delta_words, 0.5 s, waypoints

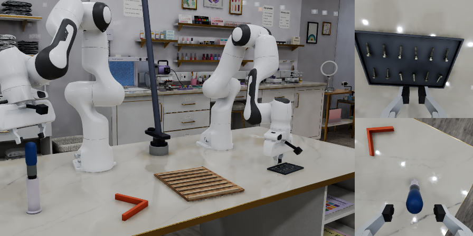R -456 261 1107, 30 94 -18, -53 1 -85, 66. L 467 474 1601, 0 100 0, -72 0 -70, 14. Camera 509, 0 17 98, 100 -1 0

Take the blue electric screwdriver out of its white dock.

R left 2 down 14 L right 0 tipaway 0
